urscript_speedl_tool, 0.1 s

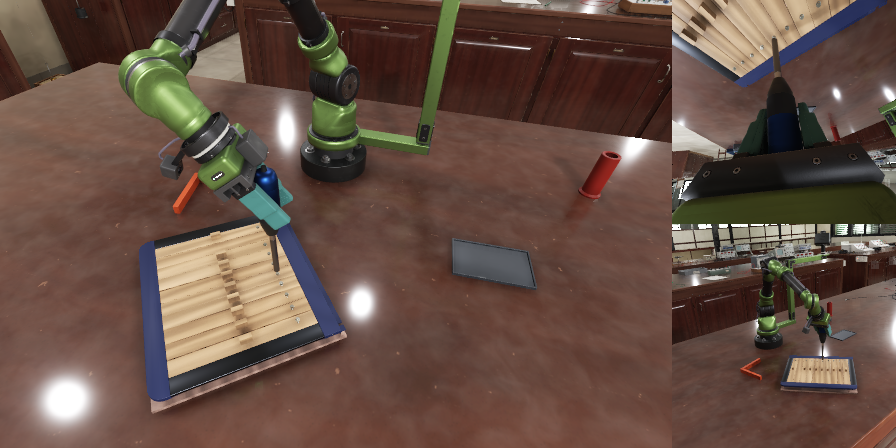R -75 333 414, 58 82 2, -2 -1 100, 40. Camera 508, 2 66 75, 100 -2 0

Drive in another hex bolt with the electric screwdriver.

speedl(in_tool([0.000, 0.000, 0.000, 0.00, 0.00, 0.00]), a=5)
rq_move(174)
